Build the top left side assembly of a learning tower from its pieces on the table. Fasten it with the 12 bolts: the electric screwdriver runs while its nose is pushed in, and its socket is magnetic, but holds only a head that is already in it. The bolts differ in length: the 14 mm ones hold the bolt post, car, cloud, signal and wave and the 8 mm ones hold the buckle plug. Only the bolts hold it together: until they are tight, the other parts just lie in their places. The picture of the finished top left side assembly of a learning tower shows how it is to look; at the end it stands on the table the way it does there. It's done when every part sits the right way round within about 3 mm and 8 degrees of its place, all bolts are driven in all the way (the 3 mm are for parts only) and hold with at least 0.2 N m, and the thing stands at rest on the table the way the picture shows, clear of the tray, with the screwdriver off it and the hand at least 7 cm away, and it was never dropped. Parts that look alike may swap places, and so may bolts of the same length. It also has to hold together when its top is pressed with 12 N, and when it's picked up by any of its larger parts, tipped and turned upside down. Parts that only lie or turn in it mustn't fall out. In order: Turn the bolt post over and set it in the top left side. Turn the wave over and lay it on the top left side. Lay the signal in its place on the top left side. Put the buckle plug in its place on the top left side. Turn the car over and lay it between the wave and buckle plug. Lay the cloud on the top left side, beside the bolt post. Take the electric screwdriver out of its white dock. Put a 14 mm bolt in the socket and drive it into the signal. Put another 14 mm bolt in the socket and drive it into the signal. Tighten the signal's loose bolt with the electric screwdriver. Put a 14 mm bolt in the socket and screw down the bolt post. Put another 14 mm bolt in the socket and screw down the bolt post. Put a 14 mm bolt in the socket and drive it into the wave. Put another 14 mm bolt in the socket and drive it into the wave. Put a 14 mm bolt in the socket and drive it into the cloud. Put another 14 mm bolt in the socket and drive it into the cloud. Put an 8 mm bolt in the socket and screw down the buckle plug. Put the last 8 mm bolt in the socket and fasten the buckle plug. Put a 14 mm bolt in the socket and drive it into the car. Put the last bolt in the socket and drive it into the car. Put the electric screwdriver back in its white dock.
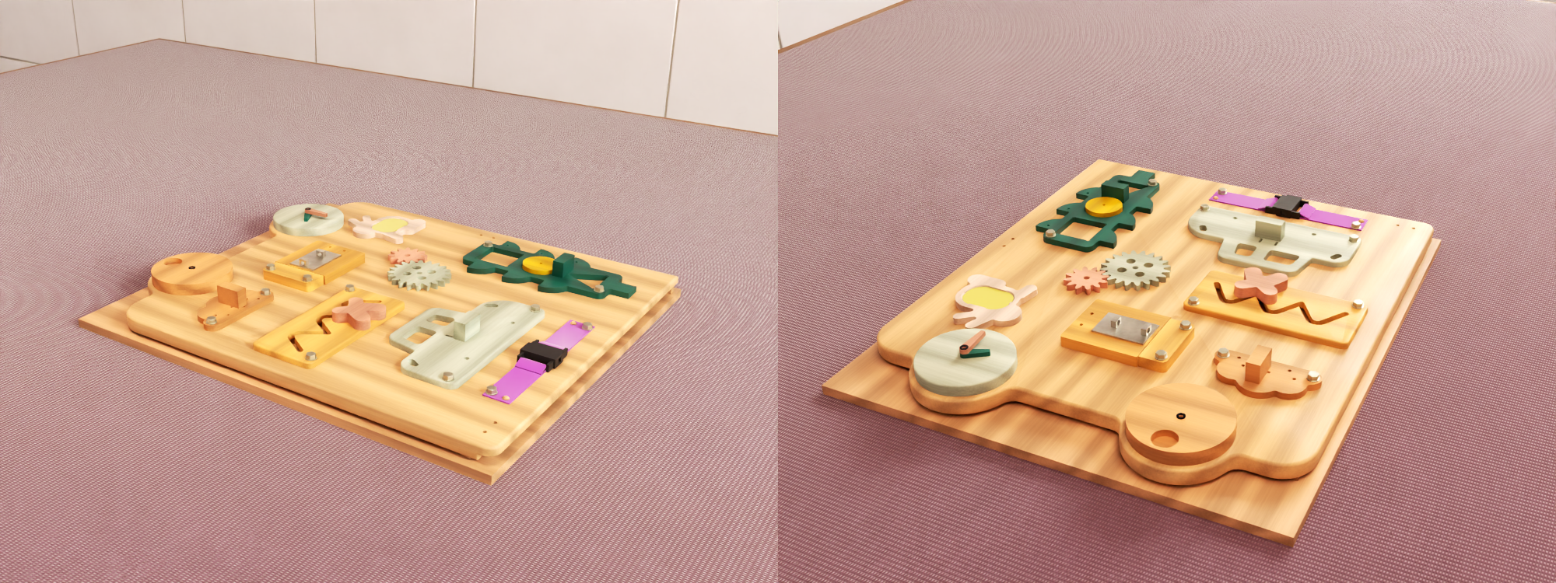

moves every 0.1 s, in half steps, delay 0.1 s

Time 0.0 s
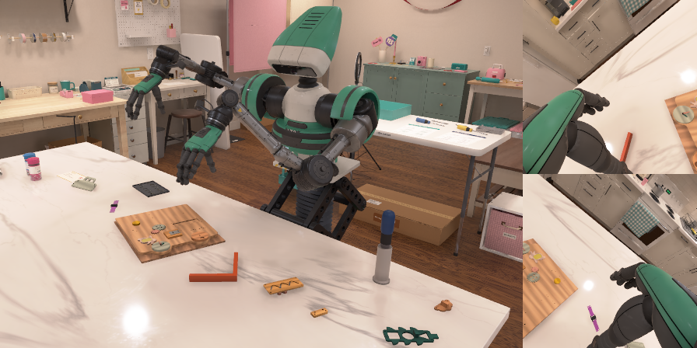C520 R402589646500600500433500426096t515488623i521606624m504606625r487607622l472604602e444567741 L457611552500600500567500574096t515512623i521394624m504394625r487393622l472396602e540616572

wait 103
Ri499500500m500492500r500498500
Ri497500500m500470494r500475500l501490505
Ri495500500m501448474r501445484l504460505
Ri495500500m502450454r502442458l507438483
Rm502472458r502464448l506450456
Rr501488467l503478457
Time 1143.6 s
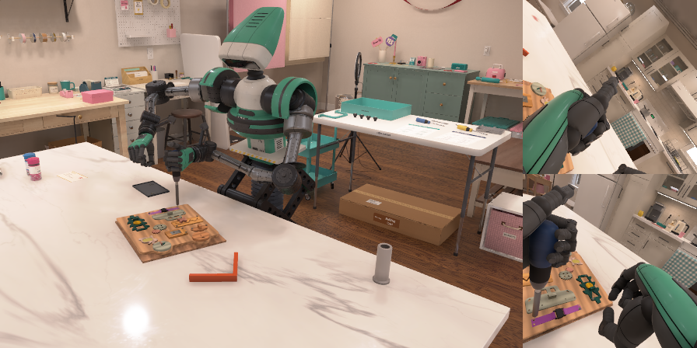C520 R398641646517592465476470408003t517534607i518560608m506543574r490540566l478539559e382592768 L410622634403492476476502597000t565405580i522463573m505463573r489470566l472461571e524644635

R526554467498468523500
R523556471496472520500
R520548477496478515500
R515534486496484511500
R510518493496490506500
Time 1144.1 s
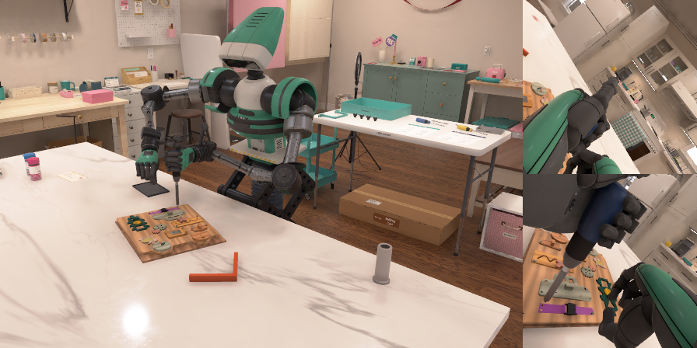C520 R405656637507594467512466407003t517534607i518560608m506543574r490540566l478539559e380597755 L410622633403492476476502597000t565405580i522463573m505463573r489470566l472461571e524644635

R504506498
hold
hold
hold
hold
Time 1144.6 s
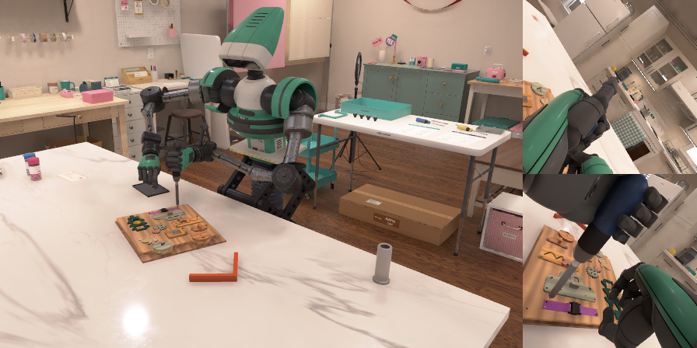C520 R405657636506594465515465408003t517534607i518560608m506543574r490540566l478539559e380597754 L410622634403492476476502597000t565405580i522463573m505463573r489470566l472461571e524644635

R500500500
hold
hold
hold
hold
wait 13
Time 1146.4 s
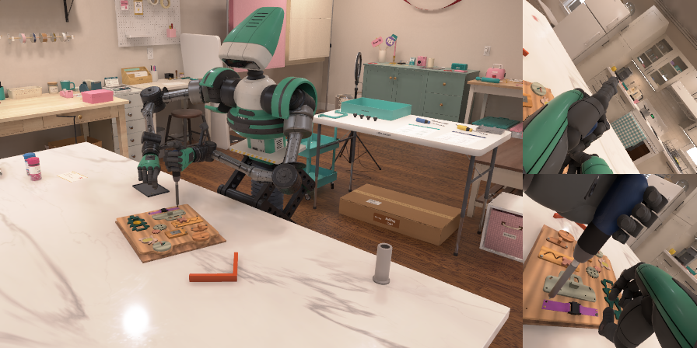C520 R405657636506594465515465408003t517534607i518560608m506543574r490540566l478539559e380597754 L410622634403492476476502597000t565405580i522463573m505463573r489470566l472461571e524644635

hold
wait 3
L501500502
L502504504
L502506504
L501506502
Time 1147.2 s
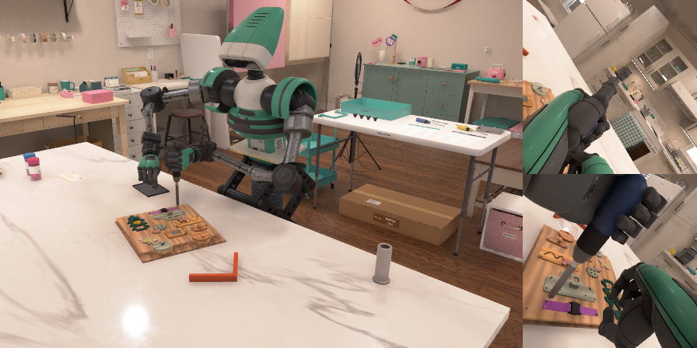C520 R405657636506594465515465408003t517534607i518560608m506543574r490540566l478539559e380597754 L410623634403492476476502597000t565405580i522463573m505463573r489470566l472461571e524644635

L501504502
hold
hold
L500498500
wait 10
L500500500
hold
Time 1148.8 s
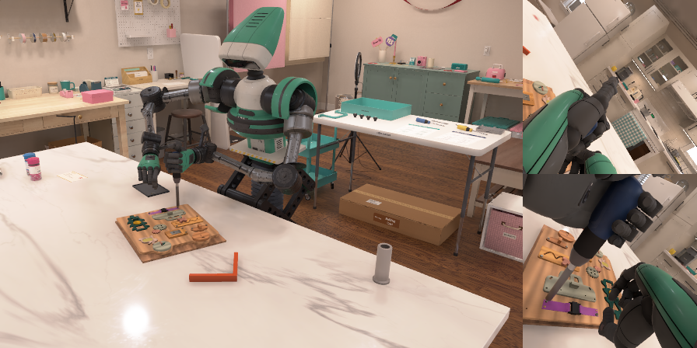C520 R405657636506594465515465408003t517534607i518560608m506543574r490540566l478539559e380597754 L410624634403492476476502597000t565405580i522463573m505463573r489470566l472461571e524644635

L500502500
L500502500
L501502502
hold
L500500500
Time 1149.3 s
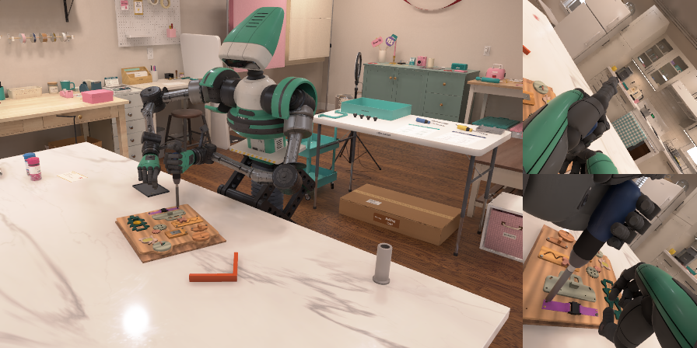C520 R405657636506594465515465408003t517534607i518560608m506543574r490540566l478539559e380597754 L410625634403492476476502597000t565405580i522463573m505463573r489470566l472461571e524645636

hold
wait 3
L503500501
hold
L500502500
L500502500
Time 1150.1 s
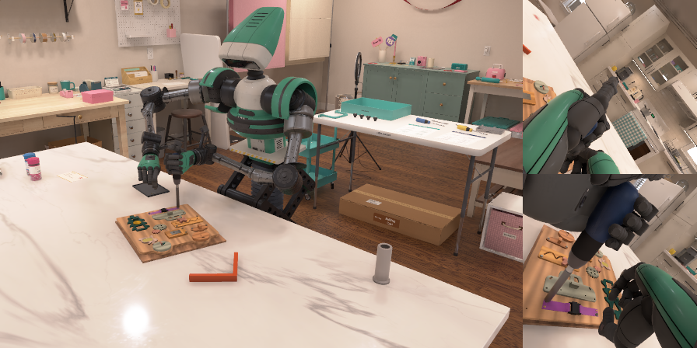C520 R405657636506594465515465408003t517534607i518560608m506543574r490540566l478539559e380597754 L410625634403492476476502597000t565405580i522463573m505463573r489470566l472461571e525645636

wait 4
L500500500
L500504500
L500508500
L500510500
L500510500
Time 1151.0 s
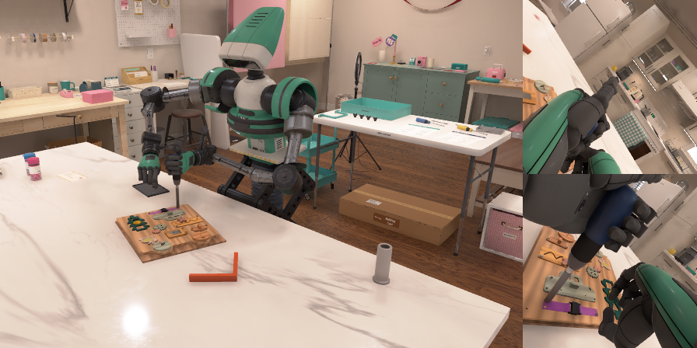C520 R405657636506594465515465408003t517534607i518560608m506543574r490540566l478539559e380597754 L410626634403492476476502597000t565405580i522463573m505463573r489470566l472461571e525645636

hold
L498510501
hold
L499510498
hold
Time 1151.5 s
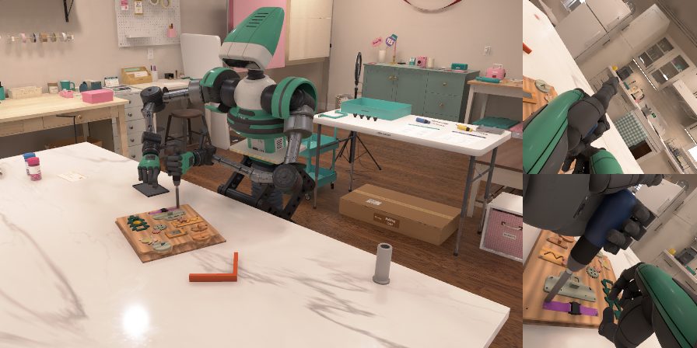C520 R405657636506594465515465408003t517534607i518560608m506543574r490540566l478539559e380597754 L410627634403493476476502597000t565405580i522463573m505463573r489470566l472461571e524645636

hold
L500508500
hold
hold
hold
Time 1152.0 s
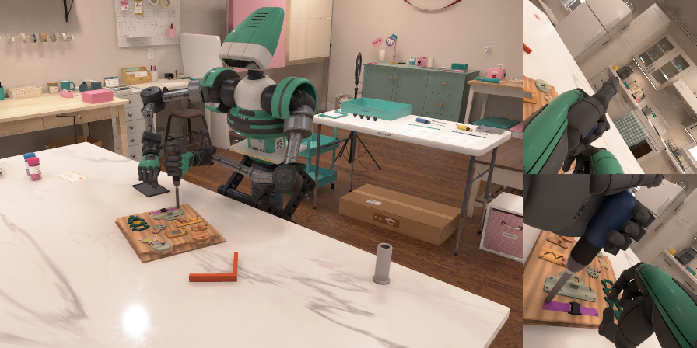C520 R405657636506594465515465408003t517534607i518560608m506543574r490540566l478539559e380597754 L410627634403493476476502597000t565405580i522463573m505463573r489470566l472461571e524645636

L500510500
L500512500
hold
hold
hold
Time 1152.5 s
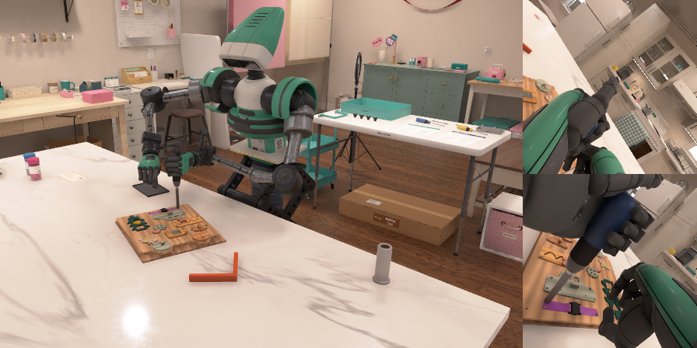C520 R405657636506594465515465408003t517534607i518560608m506543574r490540566l478539559e380597754 L410627634403493476476502597000t565405580i522463573m505463573r489470566l472461571e524645636

L502512499
hold
hold
hold
hold
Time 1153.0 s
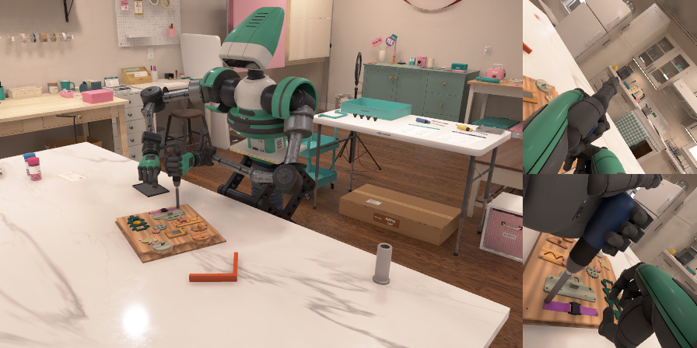C520 R405657636506594465515465408003t517534607i518560608m506543574r490540566l478539559e380597754 L410627634403493476476502597000t565405580i522463573m505463573r489470566l472461571e525645636

hold
hold
hold
hold
L499512498
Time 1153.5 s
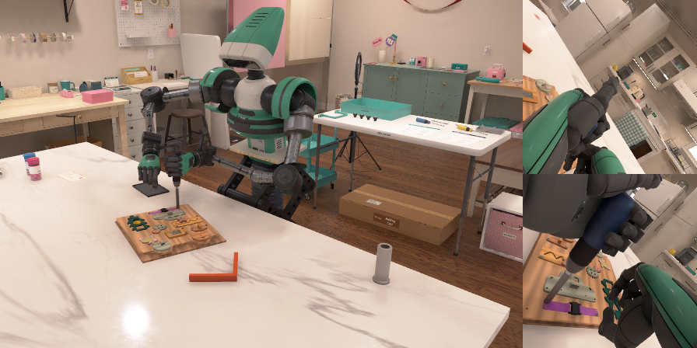C520 R405657636506594465515465408003t517534607i518560608m506543574r490540566l478539559e380597754 L410627634403493476476502597000t565405580i522463573m505463573r489470566l472461571e525645636

hold
hold
hold
hold
hold
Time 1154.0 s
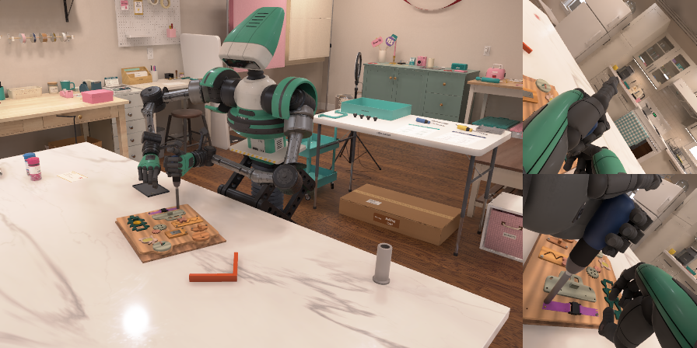C520 R405657636506594465515465408003t517534607i518560608m506543574r490540566l478539559e380597754 L410628634403494476476502597000t565405580i522463573m505463573r489470566l472461571e524645636

Ll500500497
hold
hold
hold
hold
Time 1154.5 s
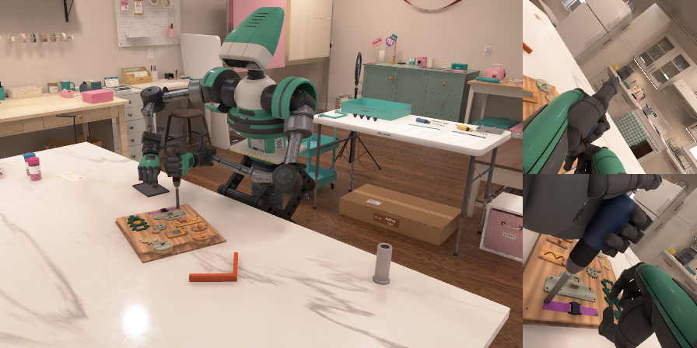C520 R405657636506594465515465408003t517534607i518560608m506543574r490540566l478539559e380597754 L410628634403494476476502597000t565405580i522463573m505463573r489470566l472461571e524645636

hold
hold
hold
L502512499
hold
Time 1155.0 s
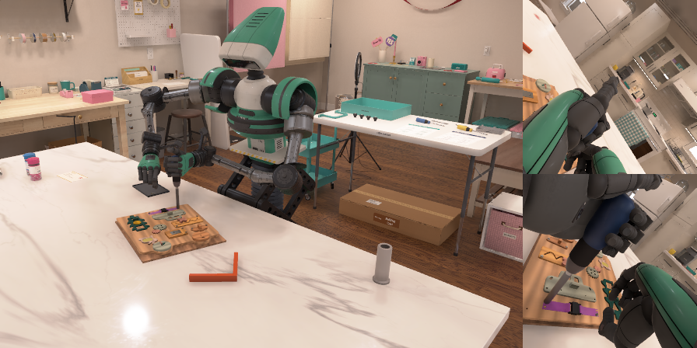C520 R405657636506594465515465408003t517534607i518560608m506543574r490540566l478539559e380597754 L410628634403494476476502597000t565405580i522463573m505463573r489470566l472461571e524645636

L500512500
hold
hold
hold
hold
